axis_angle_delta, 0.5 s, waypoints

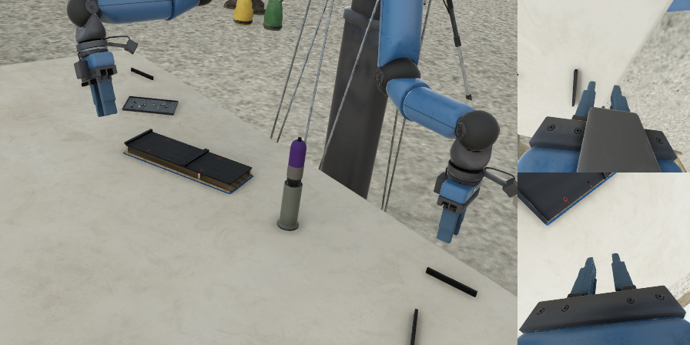R 663 -53 155, 0 46 -89, 0 89 46, 30. L 235 598 71, 0 1 -100, -96 -26 0, 30. Base. Camera 1216 1148 735, -57 -67 -48, -79 60 9

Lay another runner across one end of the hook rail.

right position: 0.0 0.0 0.0
left position: -4.0 3.8 -2.5; rotation: 0.03 0.12 -0.99 3.7
base: 0.0 0.0 0.0
